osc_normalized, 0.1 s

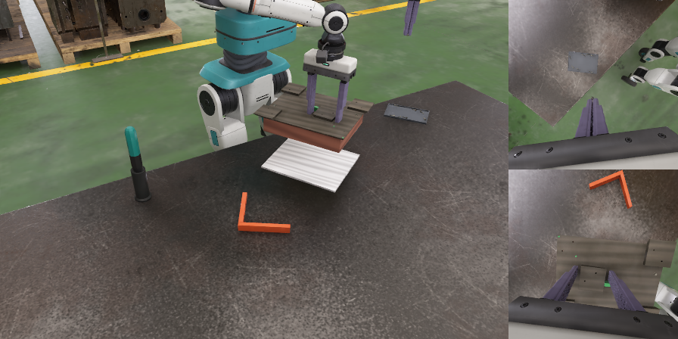R 533 -174 196, 0 0 -100, -96 -30 0, 74. L 398 391 262, 0 0 -100, -76 -65 0, 2. Base. Camera 1239 -1020 802, -62 52 -59, 64 77 0

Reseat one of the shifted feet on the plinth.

[-0.003, -0.003, -0.001, -0.001, -0.006, -0.003, 0.47, 0.000, 0.000, 0.000, 0.000, 0.000, 0.000, 1.00, 0.000, 0.000, 0.000]
